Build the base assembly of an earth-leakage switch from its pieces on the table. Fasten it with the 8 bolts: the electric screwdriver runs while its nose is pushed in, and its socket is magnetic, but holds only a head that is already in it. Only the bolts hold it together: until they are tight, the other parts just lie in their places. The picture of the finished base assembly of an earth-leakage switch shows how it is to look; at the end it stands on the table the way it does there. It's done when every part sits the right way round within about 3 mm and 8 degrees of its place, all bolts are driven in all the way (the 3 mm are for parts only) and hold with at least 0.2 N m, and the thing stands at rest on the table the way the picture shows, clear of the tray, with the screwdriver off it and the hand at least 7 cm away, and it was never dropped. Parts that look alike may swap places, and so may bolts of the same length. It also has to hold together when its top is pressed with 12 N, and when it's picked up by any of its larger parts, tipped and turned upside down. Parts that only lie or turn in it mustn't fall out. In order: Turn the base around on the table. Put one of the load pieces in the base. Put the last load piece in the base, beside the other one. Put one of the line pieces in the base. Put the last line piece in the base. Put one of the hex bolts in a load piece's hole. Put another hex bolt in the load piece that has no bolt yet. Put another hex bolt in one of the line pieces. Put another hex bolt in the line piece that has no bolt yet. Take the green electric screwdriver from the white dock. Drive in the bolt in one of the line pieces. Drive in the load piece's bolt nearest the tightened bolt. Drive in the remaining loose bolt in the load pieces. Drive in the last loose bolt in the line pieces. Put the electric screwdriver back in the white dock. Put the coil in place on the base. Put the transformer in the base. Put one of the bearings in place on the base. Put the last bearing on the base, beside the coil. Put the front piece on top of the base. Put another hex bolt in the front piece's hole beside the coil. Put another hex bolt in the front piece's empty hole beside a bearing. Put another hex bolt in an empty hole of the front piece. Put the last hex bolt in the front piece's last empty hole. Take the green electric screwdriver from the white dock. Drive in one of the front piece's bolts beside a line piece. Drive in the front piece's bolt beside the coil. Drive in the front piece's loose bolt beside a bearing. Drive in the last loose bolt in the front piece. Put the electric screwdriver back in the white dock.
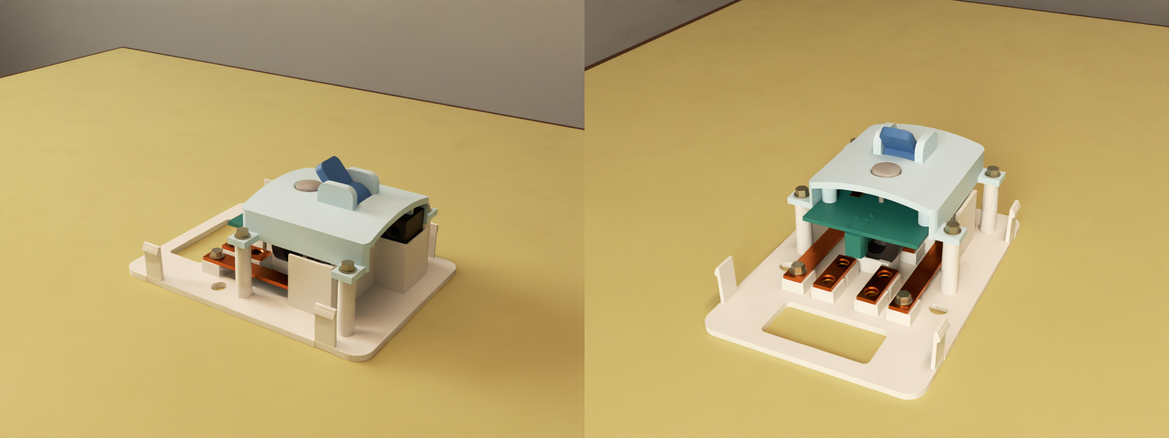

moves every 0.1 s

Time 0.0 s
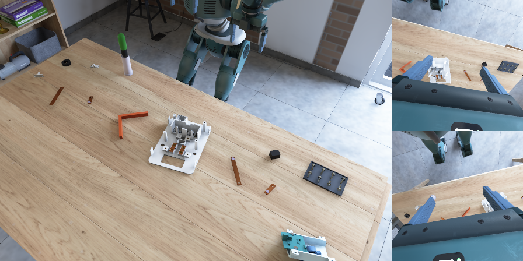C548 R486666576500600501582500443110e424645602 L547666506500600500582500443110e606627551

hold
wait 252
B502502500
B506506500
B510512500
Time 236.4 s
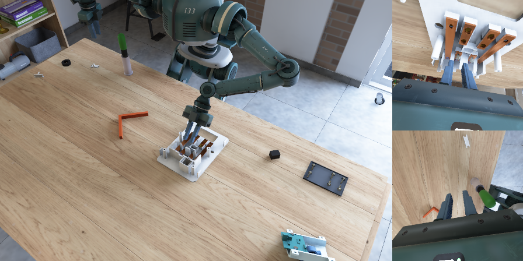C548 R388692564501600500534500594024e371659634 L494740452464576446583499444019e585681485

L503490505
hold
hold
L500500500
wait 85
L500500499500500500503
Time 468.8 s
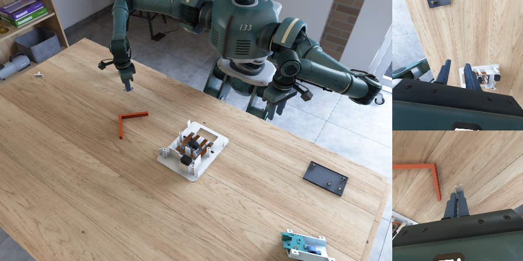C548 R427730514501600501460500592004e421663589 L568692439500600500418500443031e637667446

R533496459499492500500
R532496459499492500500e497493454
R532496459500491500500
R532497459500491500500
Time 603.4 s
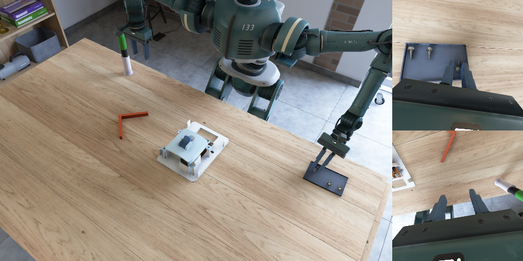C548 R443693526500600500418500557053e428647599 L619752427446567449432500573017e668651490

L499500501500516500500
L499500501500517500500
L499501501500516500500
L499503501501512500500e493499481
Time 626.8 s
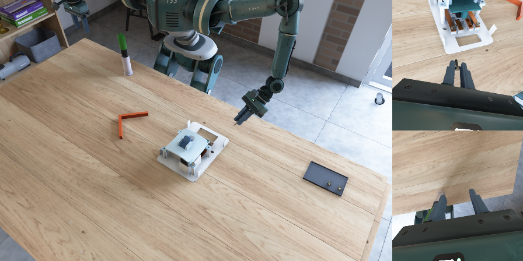C548 R369692576501600500418501557053e354647649 L543741478435568466456503590013e586636528

L483485493493501495500
L476481489490501493500e498488508
L470477486489502490500
L465476484488503487500
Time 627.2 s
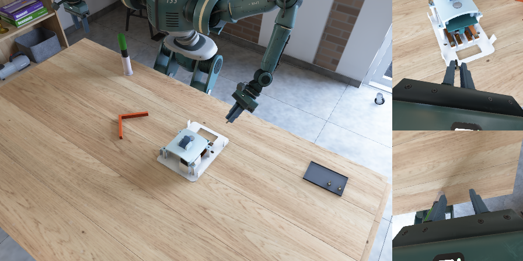C548 R369693576501600500418501557053e354647649 L532732473443571458460521589013e585632531

L461474483486503487500
L459475482485503486500
L458477481486503484500e509530493
L458479480486503483500
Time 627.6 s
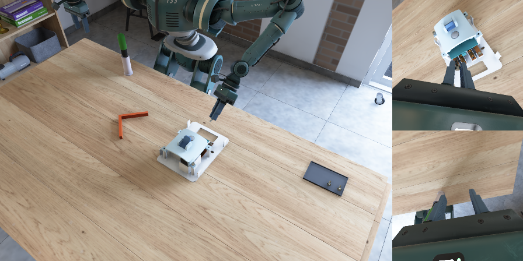C548 R369692576501600500418501557053e354647649 L515722465456572446472546584013e589640533

L459480480486502482500
L458482480487502482500
L458485481488503481500
L460489481490503480500
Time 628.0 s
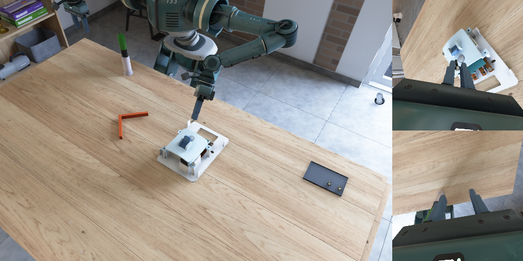C548 R369692576501600500418501557053e354647649 L497715456473571434492566575013e584659515

L463493482492503478500
L467499484496504477500
L471503485500505476500
L475508487505506474500
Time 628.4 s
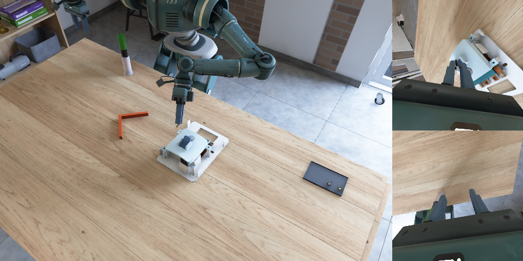C548 R369692576501600500418501557053e354647649 L483715449493574433520567572013e564682497

L478512489508506473500
L481516491511507474500
L483518491513507475500e453498482
L485520492514507477500e458488484
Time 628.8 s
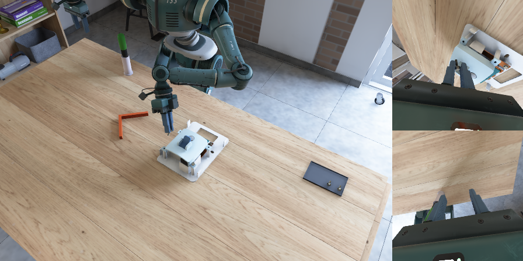C548 R369692576501600500418501557053e354647649 L475722445517583447548540578013e542687487

L487520493513507480500e462486487
L490521494511506485500
L492520495508504489500e475496496
L494518497506503492500
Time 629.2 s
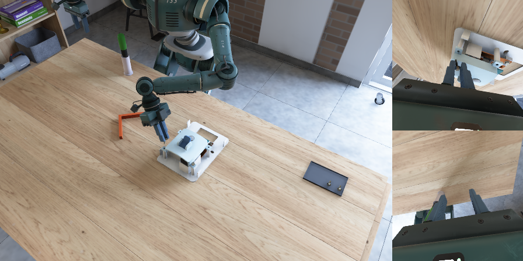C548 R369692576501600500418501557053e354647649 L471730443532585458560517578013e528684483

L496514498503502496500e489497498
L499511499
L500506499500500500500
L500503500
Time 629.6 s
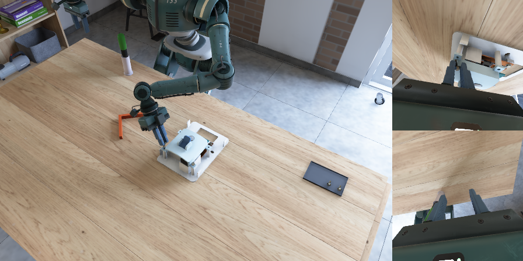C548 R369692576501600500418501557053e354647649 L471734442533585459561514578013e525683483

hold
hold
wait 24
L500501500
L501503499501499499500
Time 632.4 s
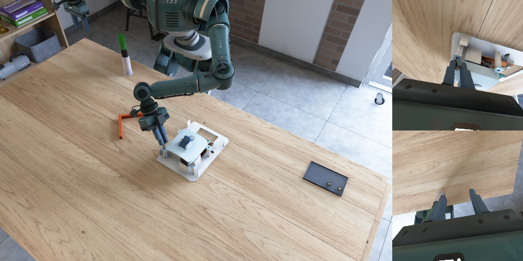C548 R369692576501600500418501557053e354647649 L471734442533585459561514578013e525683483

L501504499
L500505499
L501504500
L501503501501499499500
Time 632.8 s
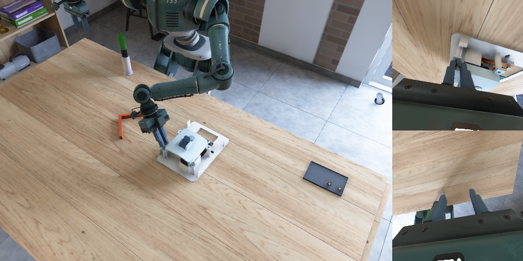C548 R369692576501600500418501557053e354647649 L471736442534585460561512578013e524684483

L501501501503499498500
L501501500506500496500
L500501499510500493500
L499501499514500490500
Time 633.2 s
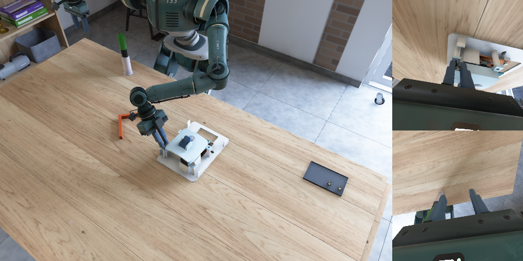C548 R369692576501600500418501557053e354647649 L471737442541586470561498580013e520684483

L499500498515500489500
L499500498514500490500
L499500498510500492500
L499499499507501495500
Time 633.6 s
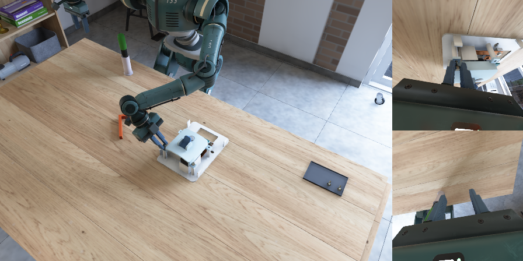C548 R369692576501600500418501557053e354647649 L470737441553584486559476577013e509682483

L499499499
hold
hold
hold
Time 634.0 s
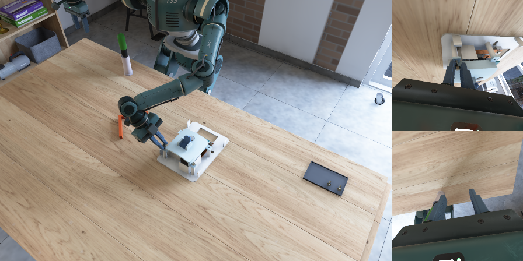C548 R369692576501600500418501557053e354647649 L470736441553584487559474576013e507682483

hold
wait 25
L499501500
L499502500
L499504500
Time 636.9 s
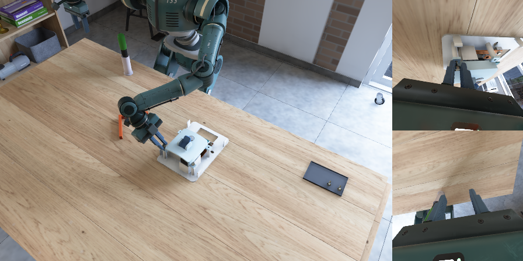C548 R369692576501600500418501557053e354647649 L470737441553584487559474576013e506682483

L500504500
L500503500
hold
hold
hold
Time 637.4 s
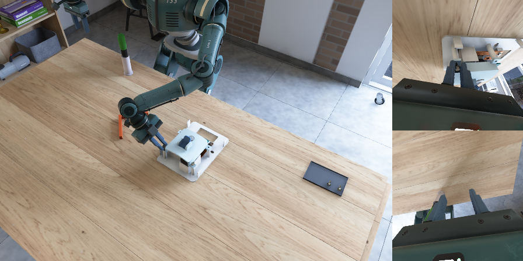C548 R369692576501600500418501557053e354647649 L470738441553584487559474576013e506683484

hold
L500500500500499500514
L500500500500499500506
L500501500500500500505
L500500500
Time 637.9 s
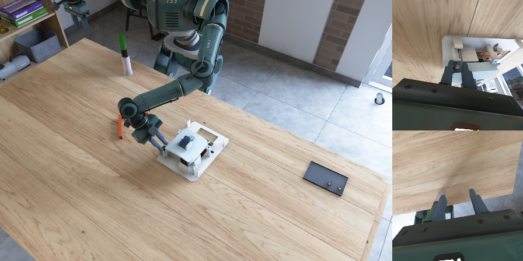C548 R369692576501600500418501557053e354647649 L470738441553584487559474577020e506683484

L499499500
L498497500
L497493500
L494486501e495488498
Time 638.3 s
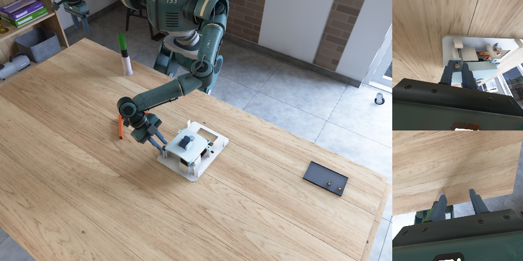C548 R369692576501600500418501557053e354647649 L469737441553584487559474577020e506682484

L491479502
L491478502e493482498
L493483502
L496490501
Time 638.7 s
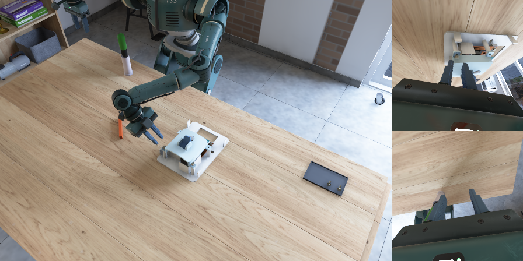C548 R369692576501600500418501557053e354647649 L466728442553584487559474577020e503675483

hold
L499499500
hold
hold
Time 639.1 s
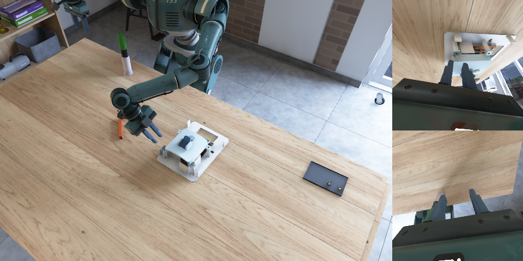C548 R369692576501600500418501557053e354647649 L465727442553584487559474577020e503675483

hold
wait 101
L502497502501501500500e504493498
L504493505502503501500
L507487510505507503500e519484495
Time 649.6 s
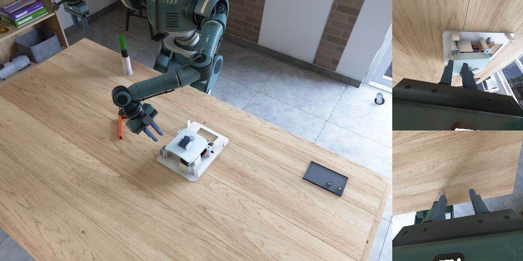C548 R369692576501600500418501557053e354647649 L466726443552584487562473574020e505673482

Re500499500 L510481515507510504500e527477494
L515475521509514505500e536469494
L519471527511518507500e543466497
Re500501500 L521467531513521508500e547461502
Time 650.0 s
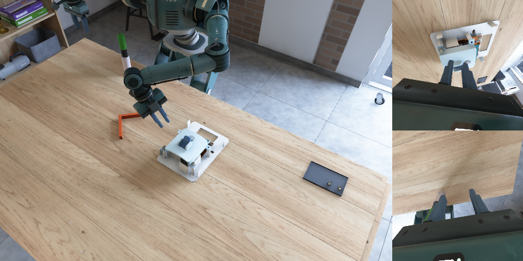C548 R369692576501600500418501557053e354646649 L473714453541590488579471554020e519661480

L523470533513522509500e548465507
L524472534513523509500
L524471535512525510500
L525475536511526510500
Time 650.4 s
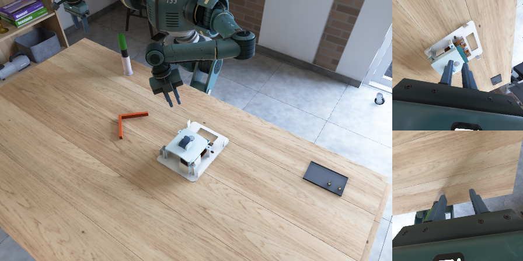C548 R369692576501600500418501557053e354647649 L483703467525597492596477518020e540651484

L524476535510526510500e547498517
L524479534508526510500
L523482534507525510500
L521487530506522509500
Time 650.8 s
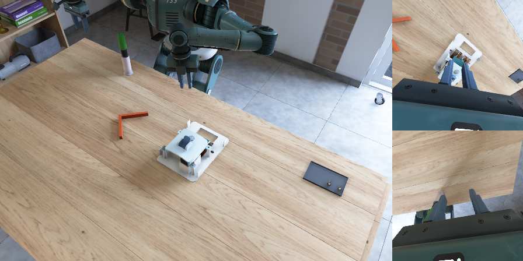C548 R369692576501600500418501557053e354647649 L493694482508600496598491480020e560652492

L517490524504518508500
L511494516503513506500
L506497510502508503500
L503499505501504501500
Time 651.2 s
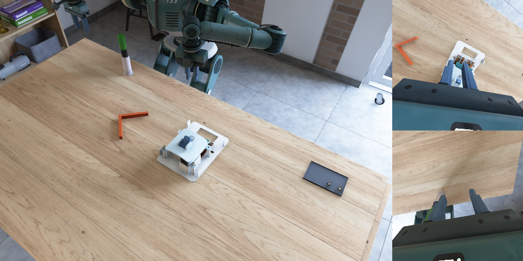C548 R369692576501600500418501557053e354647649 L497692488500600499593499464020e569655498

hold
hold
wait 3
B500501500
B500503500
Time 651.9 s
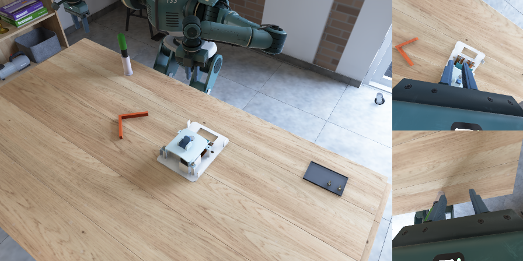C548 R369693576501600500418501557053e354647649 L497692488500600499593499463020e569656499

B500506500
B500509500
B500511500
B500513500
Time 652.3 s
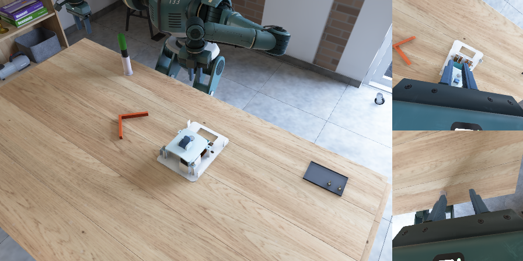C548 R372692574501600500418501557053e357647647 L501692486500600499593499463020e572656497

B500515500
B500517500
B500520500
B500522500
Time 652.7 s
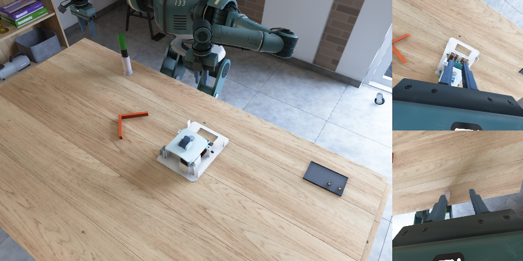C548 R379693570501600500418501557053e363647643 L507692482500600499593499463020e578656493

B500524500
B500526500
B500528500
B500529500
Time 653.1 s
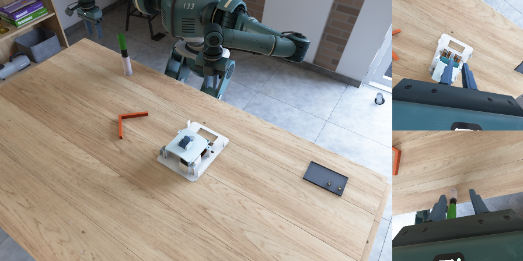C548 R388692563501600500418501557053e372647637 L516692475500600499593499463020e587656486

B500531500
B500532500
B500534500
B500535500
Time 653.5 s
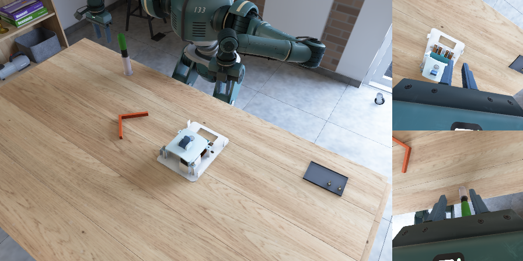C548 R399693556501600500418501557053e383647629 L528692467500600499593499463020e598656479

B500537500
B500538500
B500539500
B500539500
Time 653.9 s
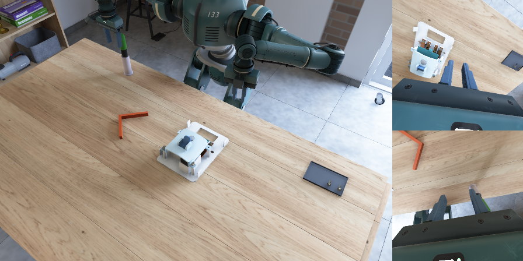C548 R413692546501600500418501557053e396647620 L541692458500600499593499463020e611656470

B500540500
B500541500
B500541500
B500541500
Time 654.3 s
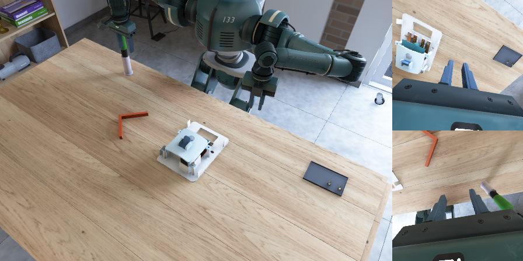C548 R427692537501600500418501557053e411647611 L556692449500600499593500463020e626656460

B500541500
B500542500
B500542500
B501541500
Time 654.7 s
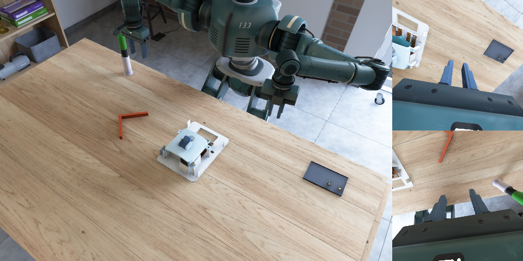C548 R442692527501600500418501557053e425647601 L570692439500600499593500463020e640656450

B501540500
B500539500
B500539500
B500538500
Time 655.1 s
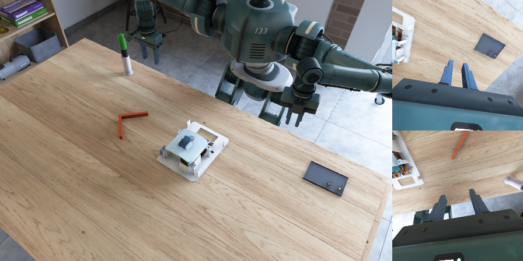C548 R456692517501600500418501557053e439647591 L584692429500600499593499463020e654656441

B500537499
B500536499
B500535500
B500533501
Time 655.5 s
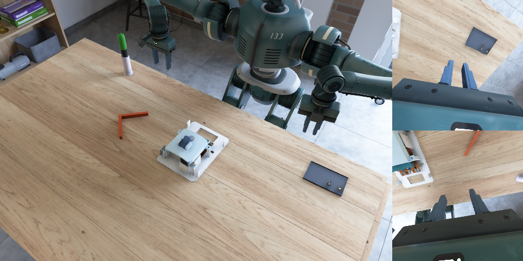C548 R468692509501600500418501557053e452647582 L596692420500600499593499463020e667656432

B500531500
B500530500
B500529500
B500527500
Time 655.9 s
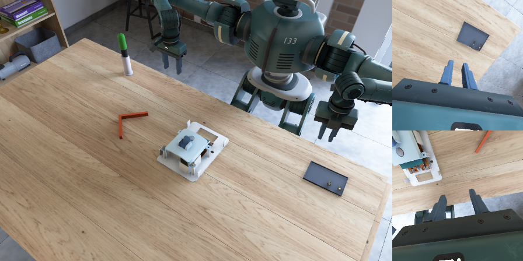C548 R478692501501600500418501557053e462647575 L607692413500600499593500463020e677656424

B500524500
B500522500
B500520500
B500519500
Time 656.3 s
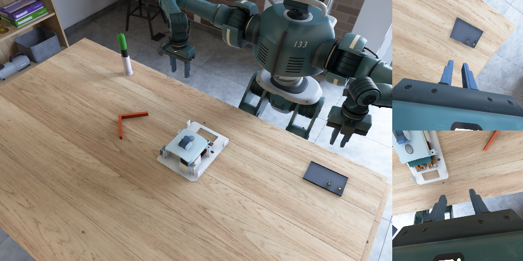C548 R486692496501600500418501557053e470647570 L614692408500600499593500463020e685656419

B500516500
B500514500
B500511500
B500509500
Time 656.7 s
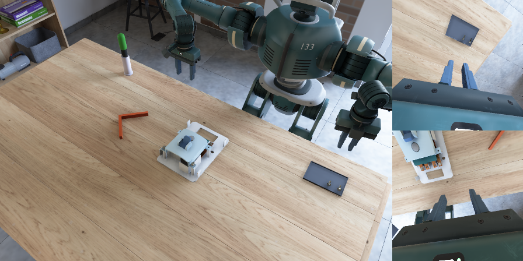C548 R491692493501600500418501557053e475647566 L619692405500600499593500463020e690656416

B500507500
B500505500
hold
hold
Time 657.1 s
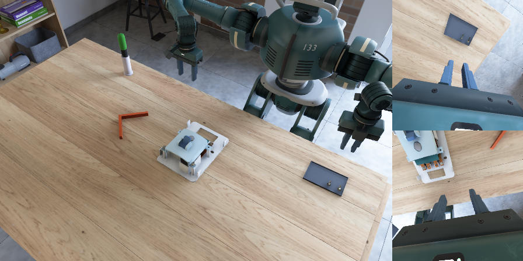C548 R492692492501600500418501557053e477647565 L620692404500600499593500463020e692656414

hold
hold
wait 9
L500501500500500500497
L501505500501500499507
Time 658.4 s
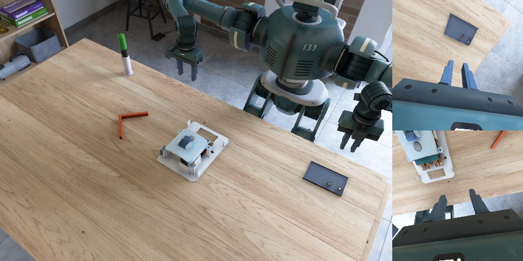C548 R492692492501600500418501557053e477647565 L620692404500600499593499463020e692656414

L503511500503501498500
L505518499504502498500
L507526499506503497500
L509534499508503495500
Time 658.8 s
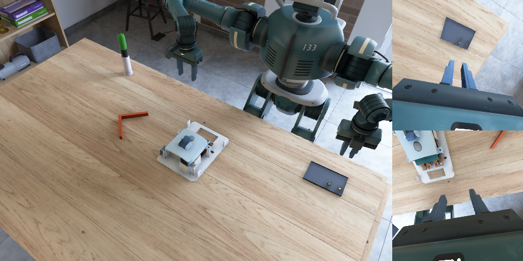C548 R492692492501600500418501557053e477647565 L623701404505600507592498460017e693658415

L510540498510504495500
L511543498510504495500
L512543498510504495500
L512543498510504494500
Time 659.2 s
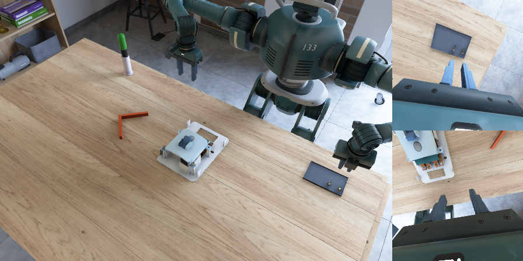C548 R492692492501600500418501557053e477647565 L627720403513597521589498454017e692662414

L512543498511504495500
L512542498510504495500e490506492
L511539499509504496500
L509533499508503496500
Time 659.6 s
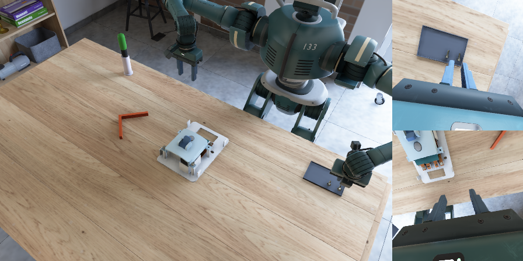C548 R492692492501600500418501557053e477647565 L632737403521591535586499449017e688665410

L507526499506502497500
L504516498504501498500
L503509499502501499500
hold
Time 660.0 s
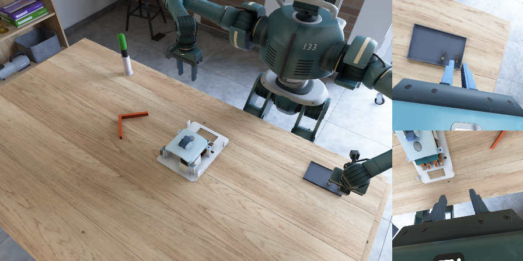C548 R492693492501600500418501557053e477647565 L634743402525589539585500448017e685667408

L500501500
hold
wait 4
L500503501
L501509503501499500500
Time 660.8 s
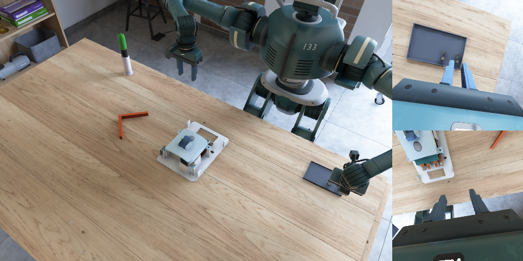C548 R492692492501600500418501557053e477647565 L634744402524589539585500448017e685668408

L502514505
L503517506500499500500
L504516506500499500500
L504513506
